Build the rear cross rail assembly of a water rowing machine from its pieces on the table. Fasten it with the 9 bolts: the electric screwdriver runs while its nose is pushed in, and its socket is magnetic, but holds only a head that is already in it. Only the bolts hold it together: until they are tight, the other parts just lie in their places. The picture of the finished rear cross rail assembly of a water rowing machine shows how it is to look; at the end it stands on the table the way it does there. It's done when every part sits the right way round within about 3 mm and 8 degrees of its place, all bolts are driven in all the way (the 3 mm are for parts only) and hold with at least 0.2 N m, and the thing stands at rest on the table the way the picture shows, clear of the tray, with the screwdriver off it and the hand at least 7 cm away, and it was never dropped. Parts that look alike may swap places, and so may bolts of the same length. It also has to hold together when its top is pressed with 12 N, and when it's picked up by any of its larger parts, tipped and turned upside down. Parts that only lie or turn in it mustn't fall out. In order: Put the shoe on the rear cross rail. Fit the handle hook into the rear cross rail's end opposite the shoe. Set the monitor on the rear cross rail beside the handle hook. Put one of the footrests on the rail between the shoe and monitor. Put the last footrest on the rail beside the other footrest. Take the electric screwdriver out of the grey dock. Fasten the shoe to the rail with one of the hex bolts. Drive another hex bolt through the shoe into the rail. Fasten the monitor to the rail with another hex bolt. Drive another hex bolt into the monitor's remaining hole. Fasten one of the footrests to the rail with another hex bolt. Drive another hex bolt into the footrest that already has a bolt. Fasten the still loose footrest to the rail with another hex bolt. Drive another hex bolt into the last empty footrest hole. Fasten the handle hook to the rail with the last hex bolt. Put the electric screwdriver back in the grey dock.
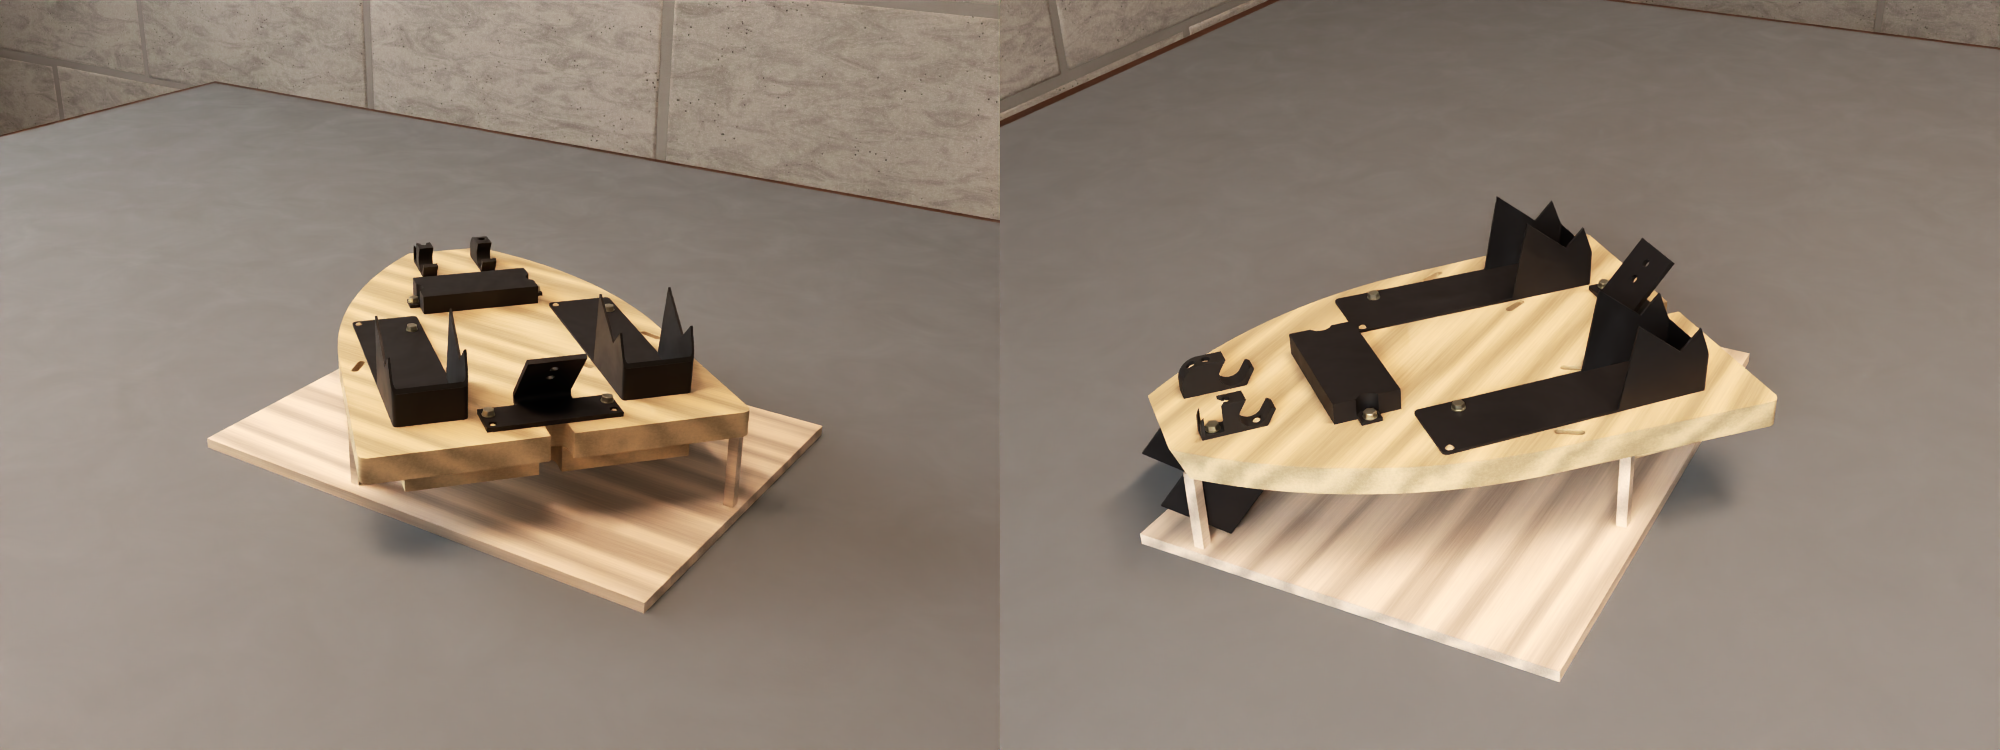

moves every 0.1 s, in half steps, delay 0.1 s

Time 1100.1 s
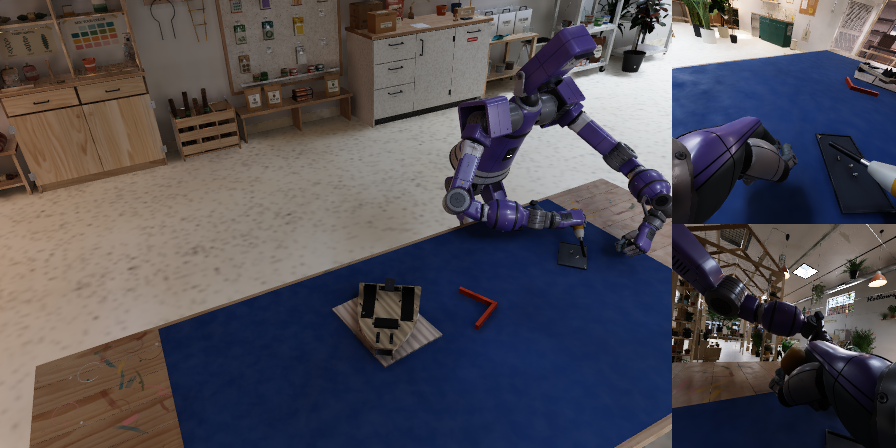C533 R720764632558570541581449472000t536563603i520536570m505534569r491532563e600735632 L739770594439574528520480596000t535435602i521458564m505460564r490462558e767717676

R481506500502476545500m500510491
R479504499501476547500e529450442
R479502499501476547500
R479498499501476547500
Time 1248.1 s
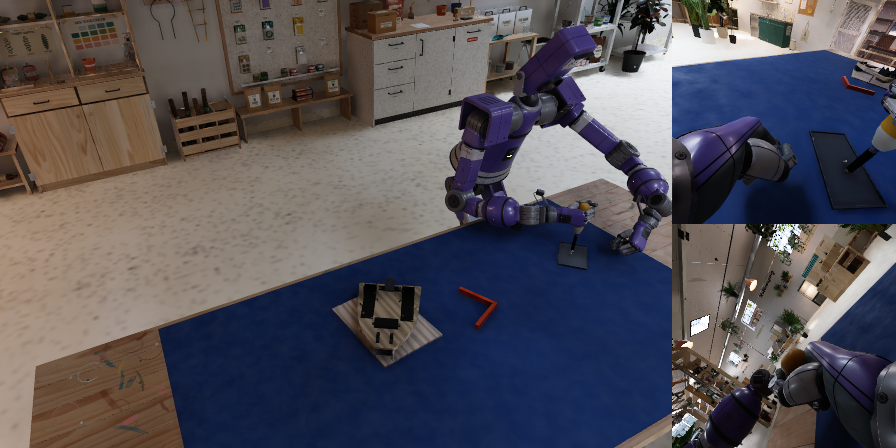C533 R719735614590495544543496410000t536563603i520536570m505534570r491532564e613753666 L736771597440574528521480596000t535435602i521458564m505460564r490462558e771717679

R500506500m501510492
R500506500
R499504502
R499504502
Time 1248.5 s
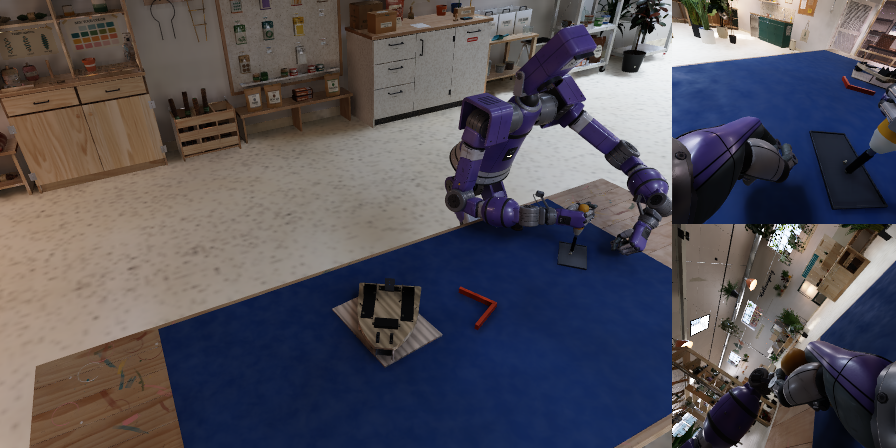C533 R719736614590495544543496410000t536563603i520536570m506534570r491532564e613753666 L736771597440574528521480596000t535435602i521458564m505460564r490462558e771717679

R500498500r499509489
Rm500510491
hold
hold
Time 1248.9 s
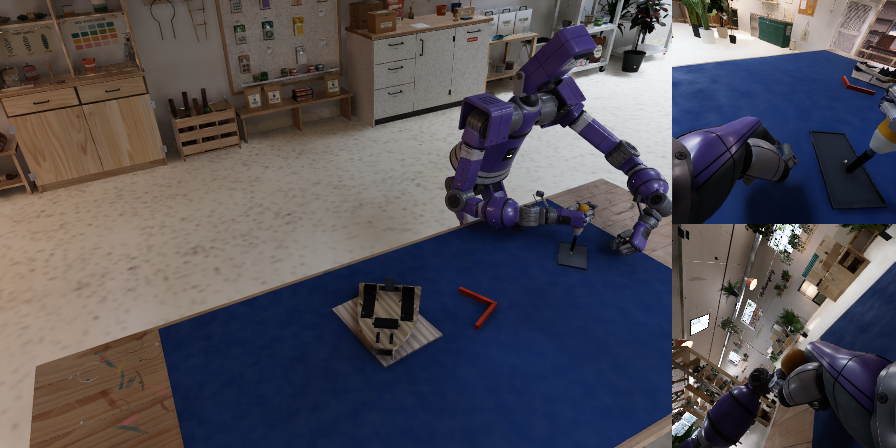C533 R719736614590496544544496410000t536563603i520536570m506534569r491532564e613753666 L736771597440574528521480596000t535435602i521458564m505460564r490462558e771717679

hold
Rm499510492
R500500500
R497500501
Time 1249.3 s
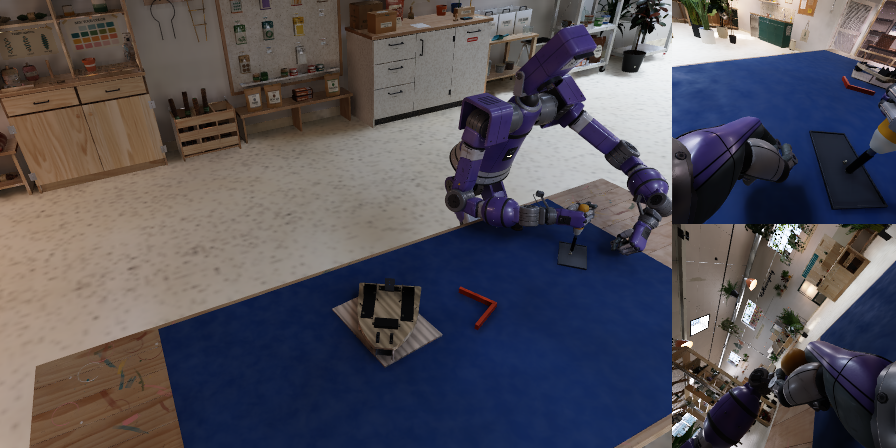C533 R719736614590496544543496410000t536563603i520535570m506534569r491532563e613753666 L736771597440574528521480596000t535435602i521458564m505460564r490462558e771717679

R497502501
R497502501
R497502501
hold
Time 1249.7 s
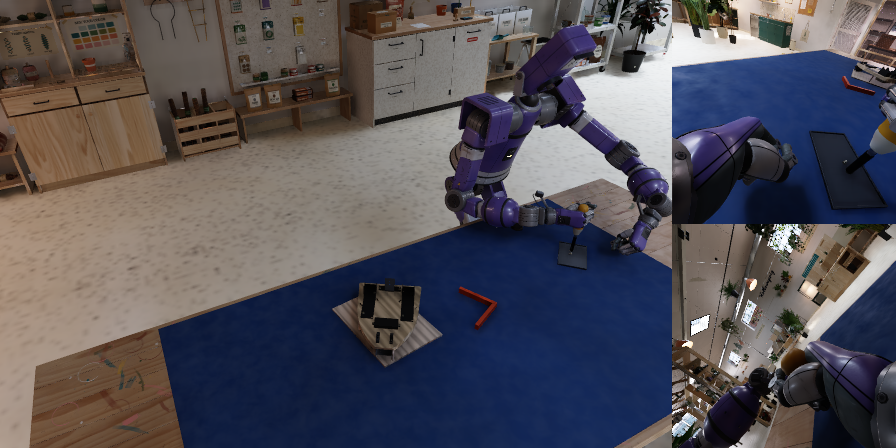C533 R718736614590496544543496410000t536563603i520535570m505534569r491532563e613753667 L736771597440574528521480596000t535435602i521458564m505460564r490462558e771717679

hold
hold
hold
R501500498m500510492
R503500499
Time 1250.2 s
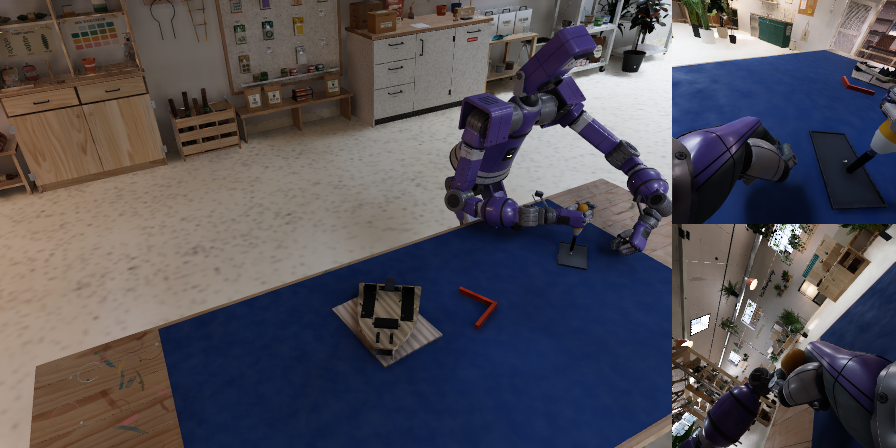C533 R718736614590496544544496410000t536563603i520535570m505534569r491532564e612753667 L736771597440574528521480596000t535435602i521458564m505460564r490462558e771717679

hold
hold
R500498500
hold
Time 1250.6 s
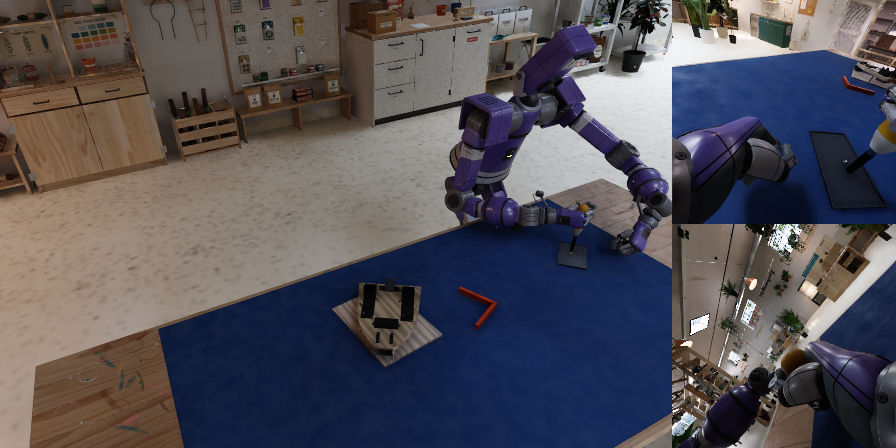C533 R718736614590496544544496410000t536563603i520535570m505534569r491532563e612753666 L736771597440574528521480596000t535435602i521458564m505460564r490462558e771717679

hold
hold
hold
R500494500
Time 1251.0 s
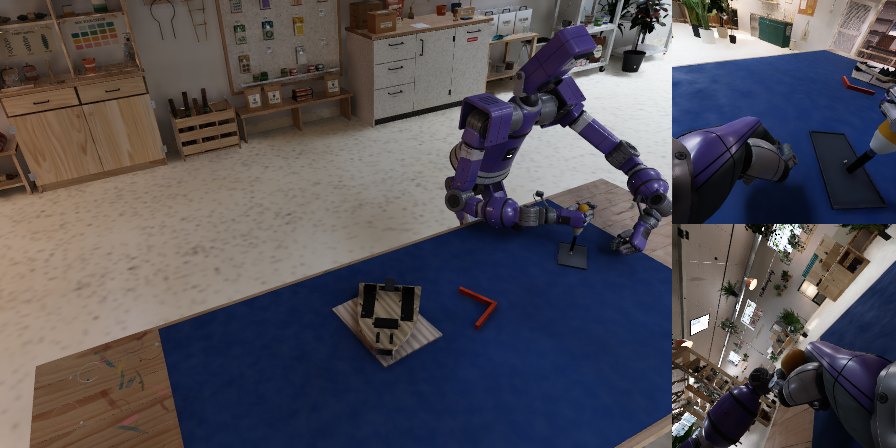C533 R718736614590496544544497410000t536563603i520535570m505534569r491532563e613753666 L736771597440574528521480596000t535435602i521458564m505460564r490462558e771717679

R500488500m501510492
R499482497
R499480497500502500500e492498491
hold
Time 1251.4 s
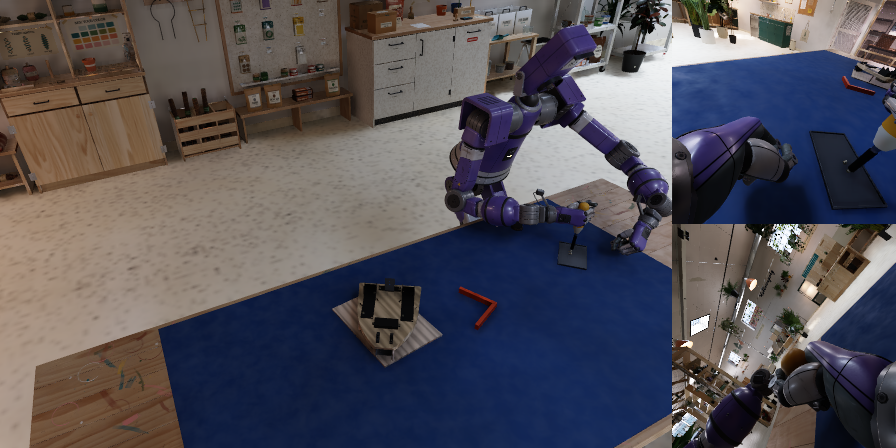C533 R718734613590495543543497410000t536563603i520536570m506534569r491532563e612752666 L736771597440574528521480596000t535435602i521458564m505460564r490462558e771717679

R500494500
Rr499509490
Rm500510491
hold
hold
Rm499510492
hold
hold
Rr500509490
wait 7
Rm500510492
hold
hold
hold
R499504502
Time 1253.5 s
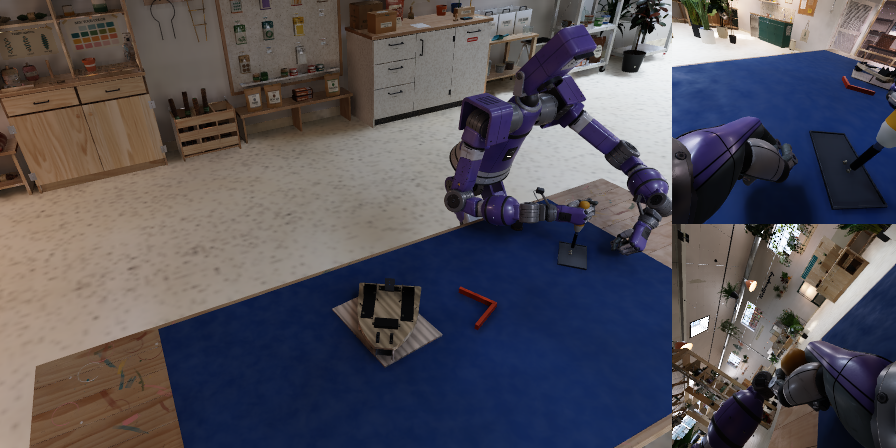C533 R718733613590495543543497410000t536563603i520536570m505534569r491532564e612752665 L736771597440574528521480596000t535435602i521458564m505460564r490462558e771717679

R497508501
R497510501497500501500m501510491
R496510501
R497508501r499509490
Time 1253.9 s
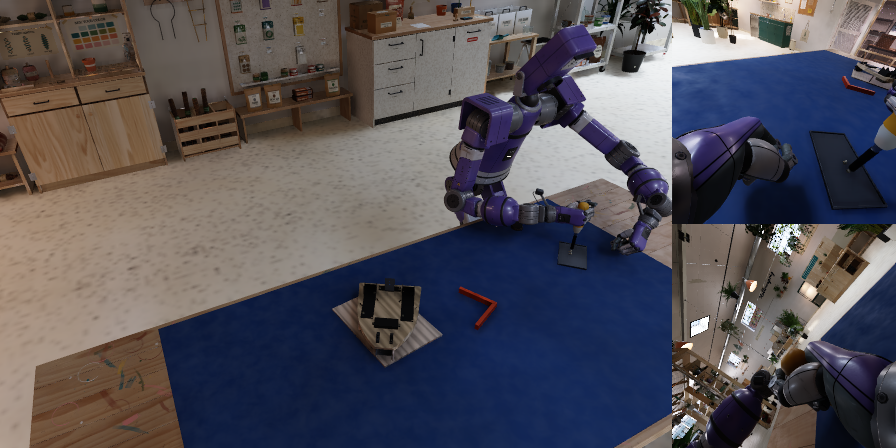C533 R718734614590495543543496410000t536563603i520536570m506534569r491532564e612752666 L736771597440574528521480596000t535435602i521458564m505460564r490462558e771717679

R499506502
R500506500
R500506500
R500506500m500510492
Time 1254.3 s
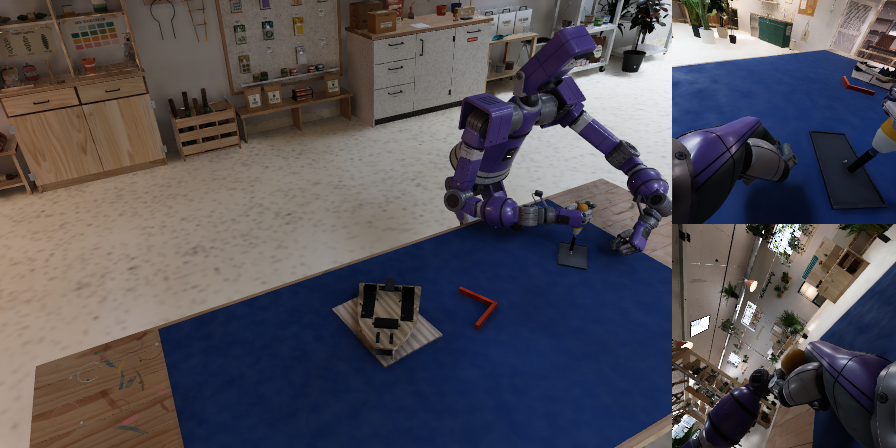C533 R718736614590495543543496410000t536563603i520536570m506534569r491532564e612753667 L736771597440574528521480596000t535435602i521458564m505460564r490462558e771717679

R500506500
R500506500
R500498500m499510492
hold
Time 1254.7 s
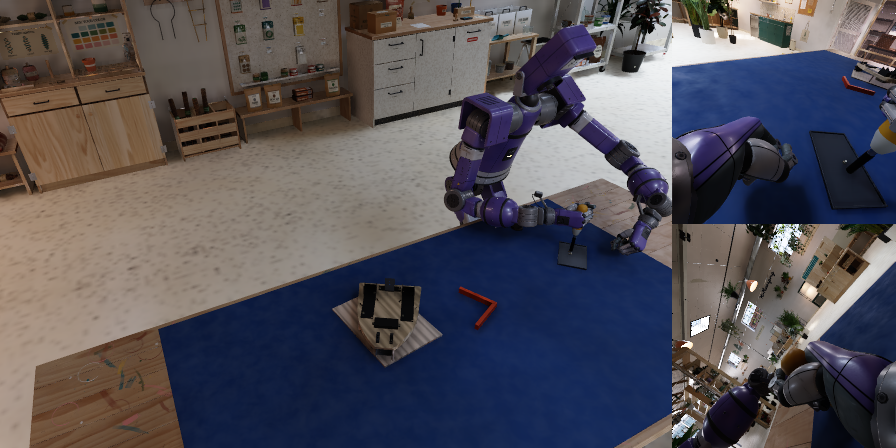C533 R718737614590496543543496410000t536563603i520536570m506534569r491532564e612753667 L736771597440574528521480596000t535435602i521458564m505460564r490462558e771717679

hold
hold
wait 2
R500500500
R498500499r499509489
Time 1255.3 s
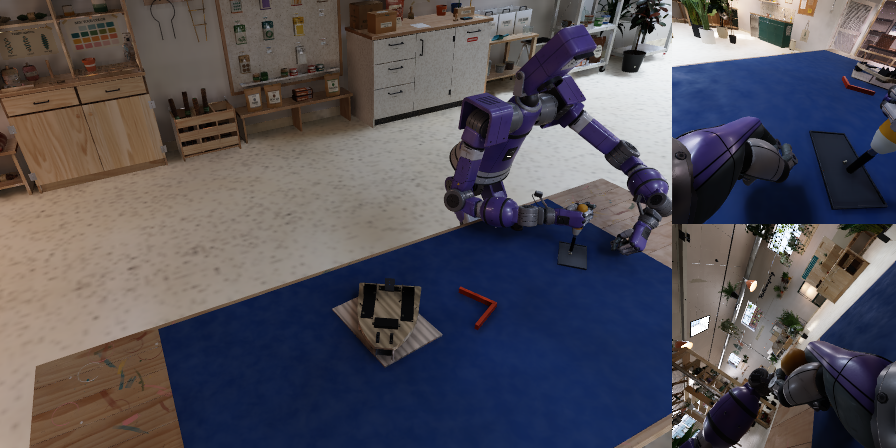C533 R718736614590495543543496410000t536563603i520536570m505534569r491532564e612753667 L736771597440574528521480596000t535435602i521458564m505460564r490462558e771717679

R496502499
hold
R496502501m500510491
hold
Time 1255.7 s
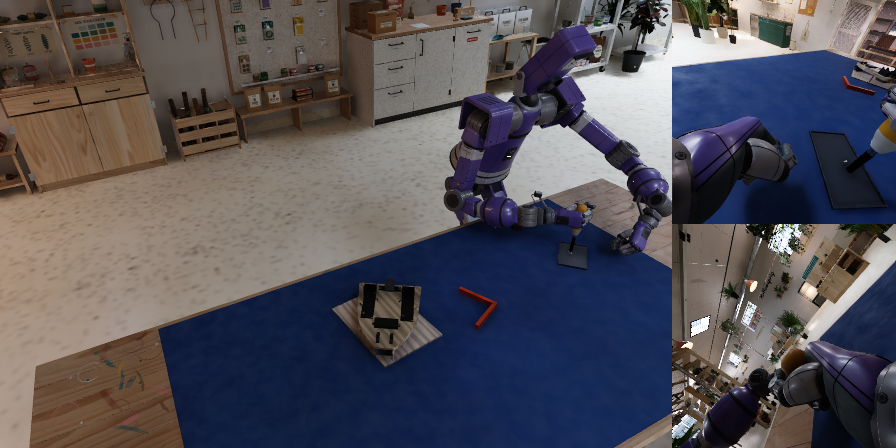C533 R717737614590495543543496410000t536563603i520535570m505534569r491532564e612753667 L736771597440574528521480596000t535435602i521458564m505460564r490462558e771717679

R498502499
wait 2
R500500500
R503500499
R503498499r500509489
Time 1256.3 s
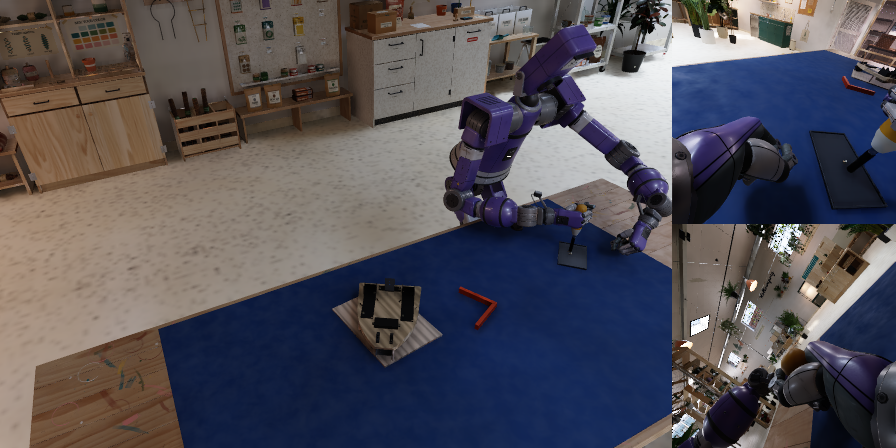C533 R717737614590496543543496410000t536563603i520535570m505534569r491532564e611752667 L736771597440574528521480596000t535435602i521458564m505460564r490462558e771717679

hold
hold
hold
Rm501511492
hold
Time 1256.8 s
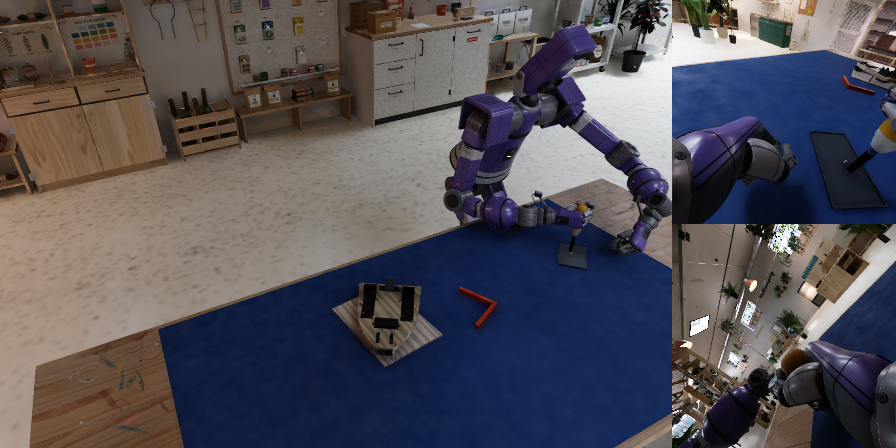C533 R717737614590496543543496410000t536563603i520535570m505534569r491532563e611753667 L736771597440574528521480596000t535435602i521458564m505460564r490462558e771717679

hold
R499500502500496500500
R497502503500488500500
R494502504499480502500
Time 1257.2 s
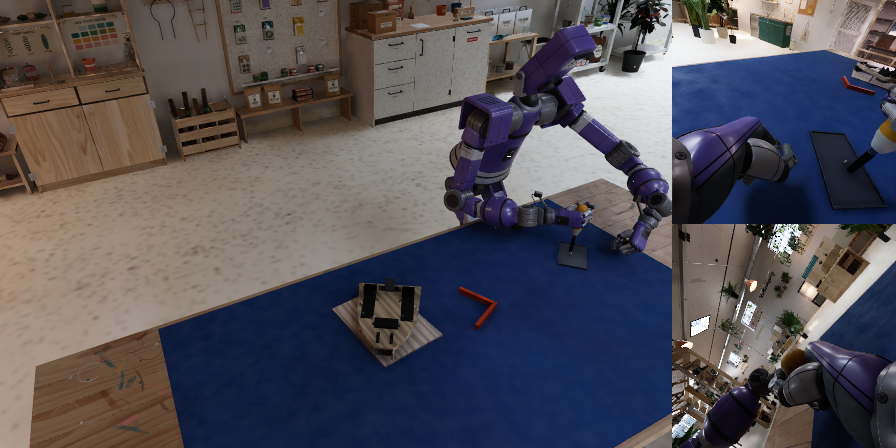C533 R717736614590495544543496410000t536563603i520536570m506534569r491532563e612753667 L736771597440574528521480596000t535435602i521458564m505460564r490462558e771717679

R493502508499472502500m499510491
R493502508500468500500r499509490
R491502510500464500500
R489502509500462500500
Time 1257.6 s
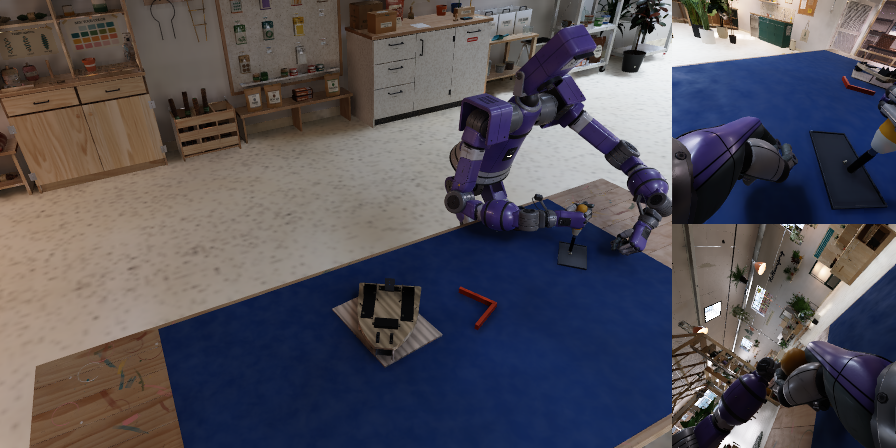C533 R716737616579495561561496421000t536563603i520536570m505534569r491532563e612751657 L736771597440574528521480596000t535435602i521458564m505460564r490462558e771717679

R489500507500462500500
R489500507500462500500
R489500507502462501500
R487500506500462500500
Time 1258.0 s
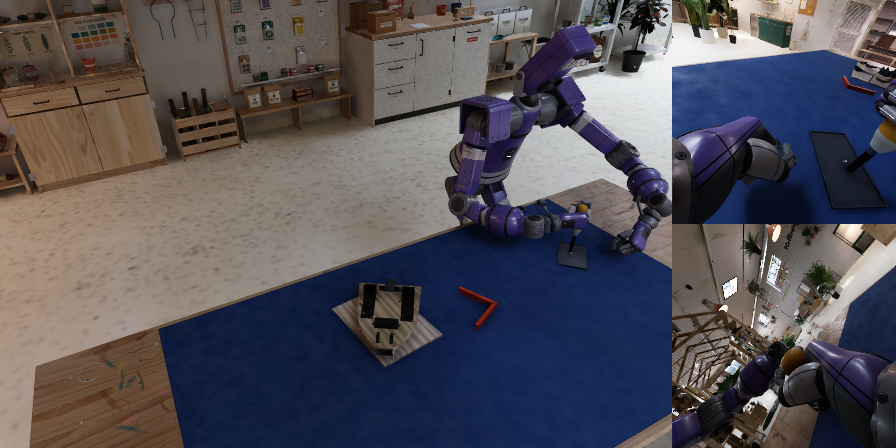C533 R713737618562495578578496437000t536563603i520536570m505534569r491532564e613749650 L736771597440574528521480596000t535435602i521458564m505460564r490462558e771717679

R488500504500462500500
R488500504500464500500
R491500503500468500500
R491500501500474500500
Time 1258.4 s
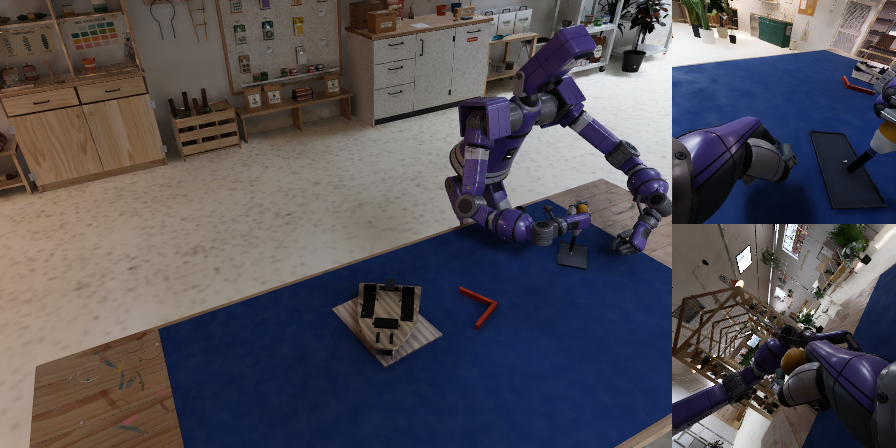C533 R710736620540495592592496460000t536563603i520535570m505534569r491532564e618746640 L736771597440574528521480596000t535435602i521458564m505460564r490462558e771717679

R494500500500482500500
R497500501
hold
hold
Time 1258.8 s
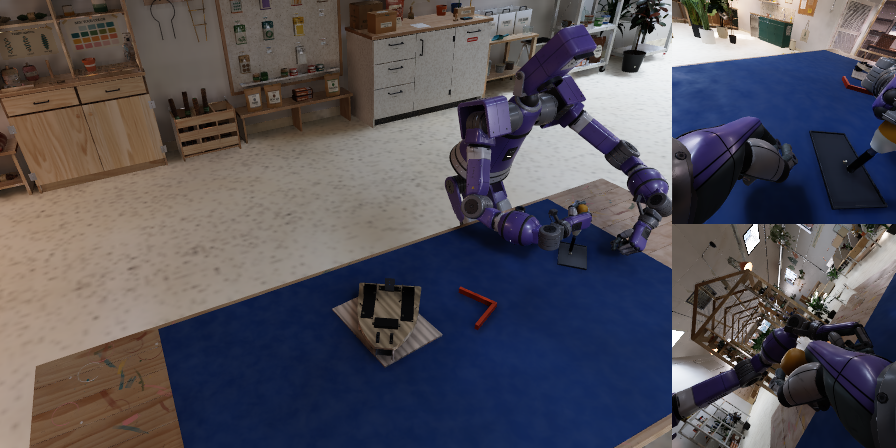C533 R708736621527495596596496473000t536563603i520536570m505534569r491532564e622744635 L736771597440574528521480596000t535435602i521458564m505460564r490462558e771717679

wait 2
R500496500e510506508
R500488500m500511492
R503482499500506500500
R505484497498518499500
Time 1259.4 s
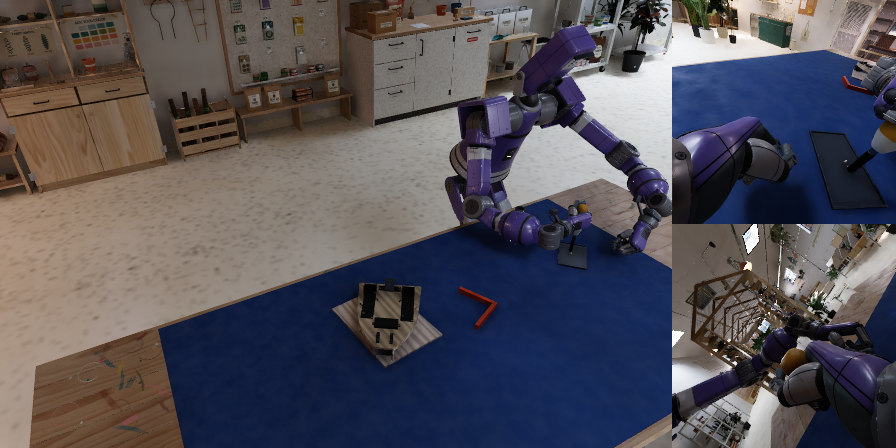C533 R708736621527495596596497472000t536563603i520535570m505534569r491532564e623744637 L736771597440574528521480596000t535435602i521458564m505460564r490462558e771717679

R509492499498530499500
R513494498500540500500
R515492494500546500500
R515492492500548500500
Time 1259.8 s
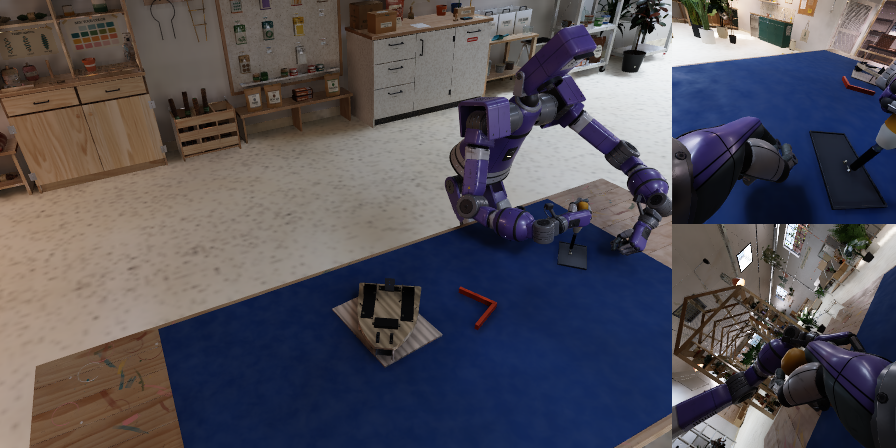C533 R710734620545495589589497455000t536563603i520536570m505535570r491532564e618747643 L736771597440574528521480596000t535435602i521458564m505460564r490462558e771717679

R516492490498548499500
R516494490498550499500
R514494488500550500500
R512496489500546500500
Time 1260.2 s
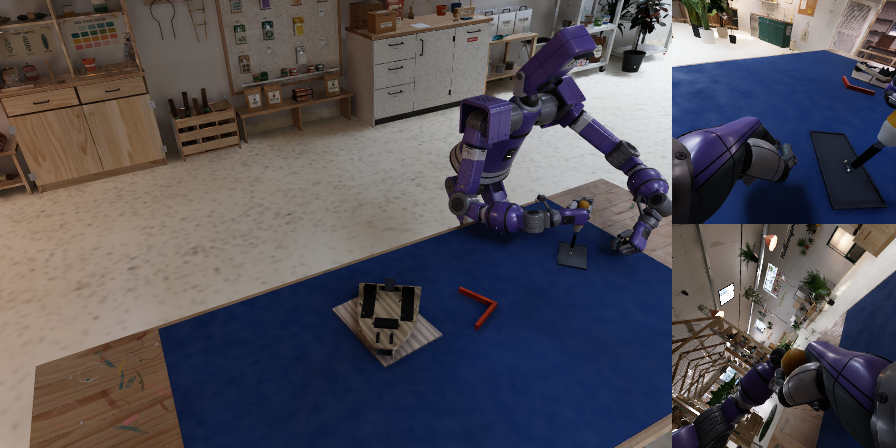C533 R715732617573495569568496427000t536563603i520536570m505535570r491532564e613751655 L736771597440574528521480596000t535435602i521458564m505460564r490462558e771717679

R509496490500538500500m500510491r499509489
R507496492500528500500
R504496495500518500500
hold
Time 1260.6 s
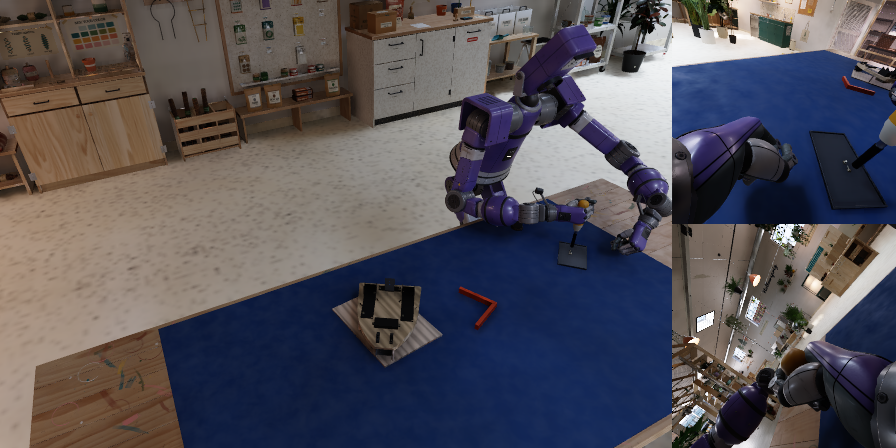C533 R717732614588495546546496411000t536563603i520535570m505534569r491532564e613753665 L736771597440574528521480596000t535435602i521458564m505460564r490462558e771717679

R500500500
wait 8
R500500500499500502500
Rm501510491
hold
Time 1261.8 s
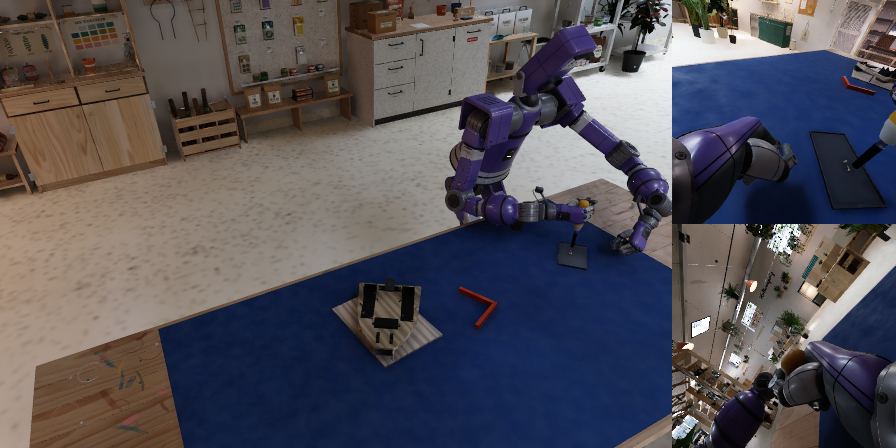C533 R717732613590495543543496410000t536563603i520535570m505534569r491532564e613753667 L736771597440574528521480596000t535435602i521458564m505460564r490462558e771717679

hold
hold
Rm500510491
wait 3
Rr500509489
hold
R498504499
R497508501m499510492
R496510501499500504500
R496510499r499509490
